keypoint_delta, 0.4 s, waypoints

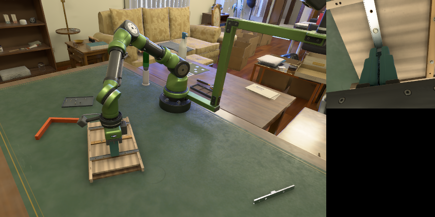R -143 517 531, 0 100 1, -31 -1 95, 7. Camera 1331, 3 53 85, 100 -5 0

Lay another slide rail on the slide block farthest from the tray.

R499503503498500506502500493
